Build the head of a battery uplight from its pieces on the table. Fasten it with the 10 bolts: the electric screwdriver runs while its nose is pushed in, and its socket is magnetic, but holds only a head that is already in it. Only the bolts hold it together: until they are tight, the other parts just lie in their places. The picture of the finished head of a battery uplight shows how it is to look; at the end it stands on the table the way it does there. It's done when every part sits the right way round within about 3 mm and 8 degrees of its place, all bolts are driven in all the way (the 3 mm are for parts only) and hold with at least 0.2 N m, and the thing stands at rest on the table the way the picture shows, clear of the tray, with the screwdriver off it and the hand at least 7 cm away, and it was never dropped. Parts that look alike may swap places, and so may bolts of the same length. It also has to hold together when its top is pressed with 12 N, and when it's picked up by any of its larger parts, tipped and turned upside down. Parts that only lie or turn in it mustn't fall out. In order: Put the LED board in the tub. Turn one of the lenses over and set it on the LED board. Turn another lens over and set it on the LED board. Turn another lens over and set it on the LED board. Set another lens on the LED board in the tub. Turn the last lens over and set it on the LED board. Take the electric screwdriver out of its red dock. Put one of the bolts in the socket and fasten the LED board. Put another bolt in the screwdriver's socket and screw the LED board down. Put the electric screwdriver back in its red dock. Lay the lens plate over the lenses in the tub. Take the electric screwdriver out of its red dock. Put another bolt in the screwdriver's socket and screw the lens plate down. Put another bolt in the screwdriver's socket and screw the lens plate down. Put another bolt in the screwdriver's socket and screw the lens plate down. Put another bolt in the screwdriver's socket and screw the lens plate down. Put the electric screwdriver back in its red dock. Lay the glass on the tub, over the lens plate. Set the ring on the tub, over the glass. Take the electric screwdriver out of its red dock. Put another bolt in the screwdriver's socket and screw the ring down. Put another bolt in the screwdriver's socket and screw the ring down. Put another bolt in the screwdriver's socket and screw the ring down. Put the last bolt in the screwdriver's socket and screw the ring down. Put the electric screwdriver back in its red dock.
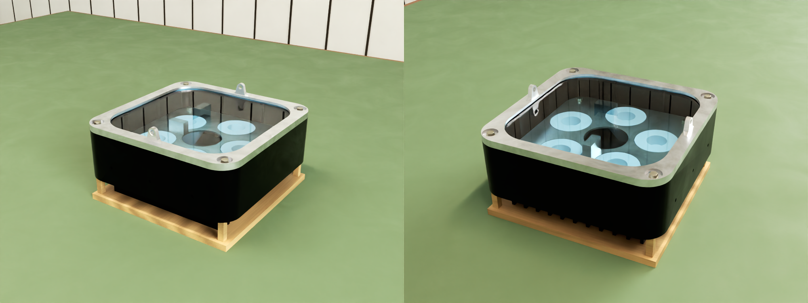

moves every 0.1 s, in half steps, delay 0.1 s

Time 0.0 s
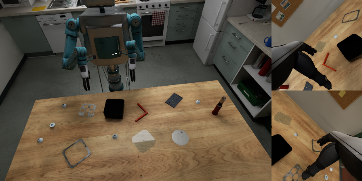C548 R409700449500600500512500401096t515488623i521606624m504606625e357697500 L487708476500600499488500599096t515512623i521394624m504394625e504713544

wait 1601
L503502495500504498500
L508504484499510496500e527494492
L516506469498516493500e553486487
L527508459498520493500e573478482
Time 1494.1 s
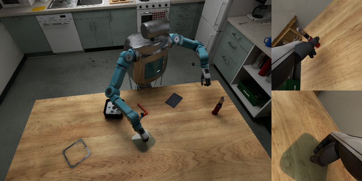C548 R507780378500600501559501420006t515533624i516561625m507545562e448733453 L641750493501600499470501596000t564404579i523420605m505416611e646719586

R500432500
R500424500
R500426500
R500430498
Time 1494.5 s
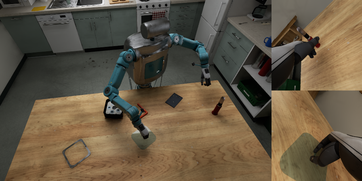C548 R507765378500600501559500420006t515533624i516561625m507545562e446728451 L641750493501600499470501596000t564404579i523420605m505416611e646719586

R500446498
R500464500
R500480500
hold
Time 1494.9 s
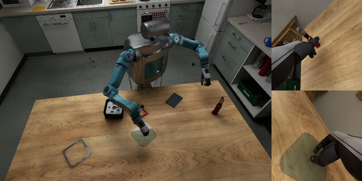C548 R507755378500600501559500420006t515533624i516561625m507545562e446725448 L641750493501600499470501596000t564404579i523420605m505416611e646719586

hold
hold
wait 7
Rt502509498
hold
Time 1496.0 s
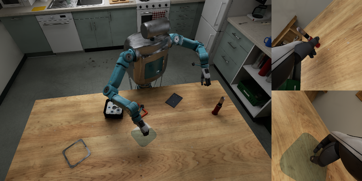C548 R507755377500600501559501420006t515533624i516561625m507545562e446724448 L641750493501600499470501596000t564404579i523420605m505416611e646719586

hold
Ri501491497
hold
hold
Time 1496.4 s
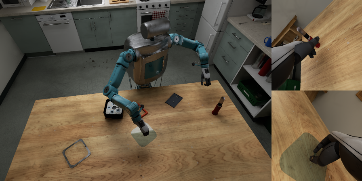C548 R507755377500600501559501420006t516532624i516560625m507545562e446724448 L641750493501600499470501596000t564404579i523420605m505416611e646719586

hold
hold
hold
Rt500510497
hold
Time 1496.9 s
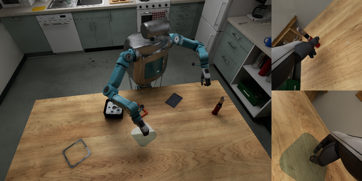C548 R507755377500600501559501420006t516532624i516560625m507545562e446724448 L641750493501600499470501596000t564404579i523420605m505416611e646719586

hold
hold
hold
hold
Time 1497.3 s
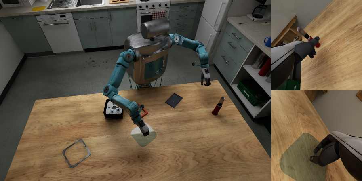C548 R507755377500600501559501420006t515532624i516560625m507545562e446724448 L641750493501600499470501596000t564404579i523420605m505416611e646719586

hold
Rt501510497
hold
hold
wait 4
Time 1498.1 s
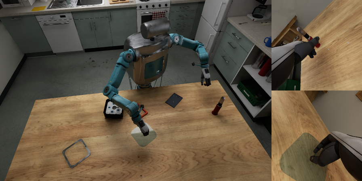C548 R507755377500600501559501420006t515533624i516560625m507545562e446724448 L641750493501600499470501596000t564404579i523420605m505416611e646719586

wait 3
R500494500
R500484500
R500476500
R502474500
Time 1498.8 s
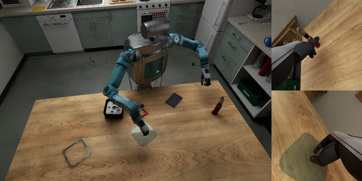C548 R507753377500600501559500420006t515533624i516560625m507545562e446724448 L641750493501600499470501596000t564404579i523420605m505416611e646719586

R502482500
R500490500
Rt502510497
hold
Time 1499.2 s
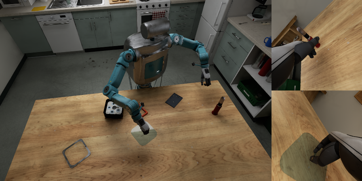C548 R507750377500600501559501420006t515533624i516560625m507545562e446722447 L641750493501600499470501596000t564404579i523420605m505416611e646719586

hold
hold
B499501498
B494506489
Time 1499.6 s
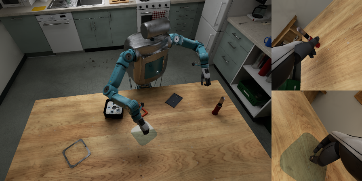C548 R507750377500600501559501420006t516533624i516561625m507545562e446722447 L641750493501600499471501596000t564404579i523420605m505416611e646719586

B485513475
Rt500509497 B476521460
R499496504 B469528447
B465533438
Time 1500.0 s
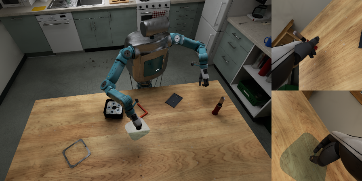C548 R492750389501600501552501414006t516533624i516561625m507545562e440722460 L636750492501600499480501598000t564404579i523420605m505416611e649719585

B463536433
B462537432
B463536435
B467532442
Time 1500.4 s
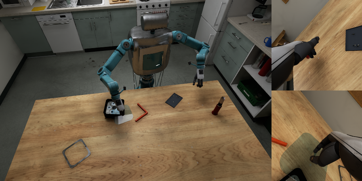C548 R463750421501600501533500405006t516533624i516560625m507545562e427722500 L626750491500600499500501600000t564404579i523420605m505416611e658719579

B473525452
B480518464
B489510479
hold
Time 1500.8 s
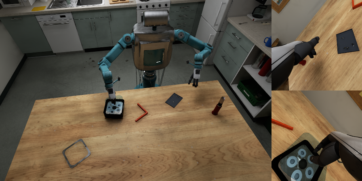C548 R449749444501600500519500402006t516533624i516560625m507545562e423722531 L619750492500600499514501599000t564404579i523420605m505416611e664719574

hold
hold
hold
hold
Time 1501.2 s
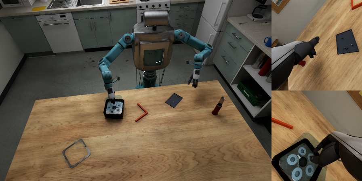C548 R448750444501600501519501402006t516533624i516560625m507545562e423722533 L619750491500600499514501599000t564404579i523420605m505416611e664719573

hold
hold
hold
hold
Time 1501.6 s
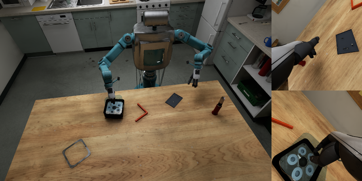C548 R448750444501600501519501402006t516533624i516560625m507545562e423722533 L619750491500600499514501599000t564404579i523420605m505416611e664719573

hold
hold
hold
hold
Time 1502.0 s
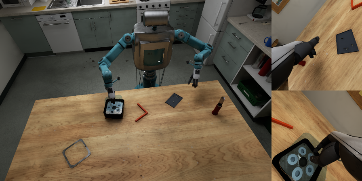C548 R449750444501600501519501402006t516533624i516560625m507545562e423722533 L619750491500600499514501599000t564404579i523420605m505416611e664719574

R500500500500502500500
R498504501500508502500
R498510501500514502500
R497516503499524504500
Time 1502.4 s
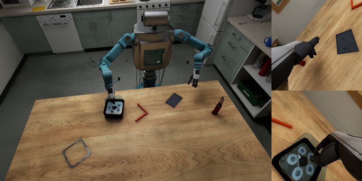C548 R448750445500600501515501401006t516533624i516560625m507545562e423723533 L619750491500600499514501599000t564404579i523420605m505416611e664719574

R495522503499528504500
R495524503501526504500
R498522501501518504500
R500516500500510502500
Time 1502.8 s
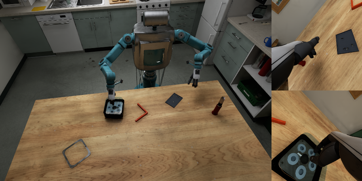C548 R447755445497600501496501400006t516533624i516560625m507545562e424725534 L619750491500600499514501599000t564404579i523420605m505416611e664719574

R500510500
hold
hold
hold
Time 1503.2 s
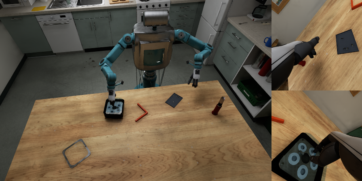C548 R447757445497600501494500400006t516533624i516560625m507545562e425726535 L619750491500600499514501599000t564404579i523420605m505416611e664719574

hold
hold
hold
hold
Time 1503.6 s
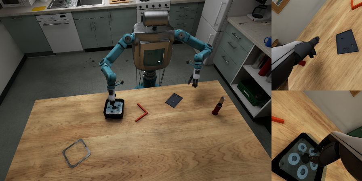C548 R447757445497600501494500400006t516533624i516560625m507545562e425726535 L619750491500600499514501599000t564404579i523420605m505416611e664719574

hold
hold
hold
hold
hold
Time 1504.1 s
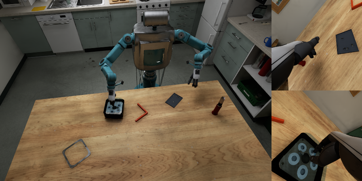C548 R447757445497600501494500400006t516533624i516560625m507545562e425726535 L619750491500600499514501599000t564404579i523420605m505416611e664719574

Rt501509498
hold
hold
hold
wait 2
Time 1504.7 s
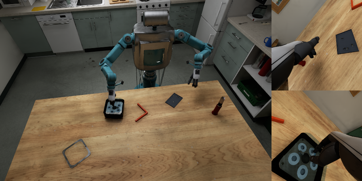C548 R447757445497600501494500400006t516532624i516560625m507545562e425726535 L619750491500600499514501599000t564404579i523420605m505416611e664719574

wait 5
Rt502510497
hold
hold
Rt501509497
